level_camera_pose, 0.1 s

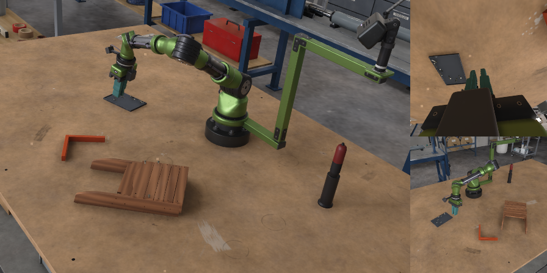R -227 836 1677, -18 98 10, -50 0 -87, 11. Camera 1696, 6 51 86, 99 -11 0
R443709669482598510450500413011

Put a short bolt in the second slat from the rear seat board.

R442711677483598514437500423011
